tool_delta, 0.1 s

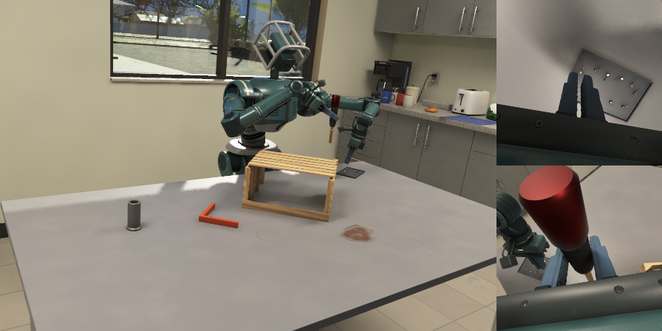R 390 289 1833, 87 49 -9, -10 0 -100, 29. L 508 515 1994, -23 97 7, 35 1 94, 7. Base. Camera 589, 2 28 96, 100 -8 0

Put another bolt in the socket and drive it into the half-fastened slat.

R500499500500500500471 L494536514496482518502 B500500500
